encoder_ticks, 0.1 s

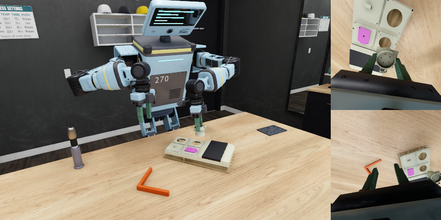R joints 88 60 -64 116 -96 101 23, 431 -303 996, 0 0 -100, -50 87 0, 45. L joints 103 5 -101 87 -101 82 -54, 459 -27 896, 8 6 -99, -68 74 -1, 50. Torso joints 465. Base. Camera 1205 -585 1294, -85 42 -31, 46 89 -5
3051,2730,1315,3365,953,3196,2309,45,3223,2110,902,3041,904,2982,1437,50,465,0,0,2048

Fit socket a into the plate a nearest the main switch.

3051,2729,1315,3365,953,3196,2310,45,3205,2085,887,3027,886,2961,1387,37,465,0,0,2048
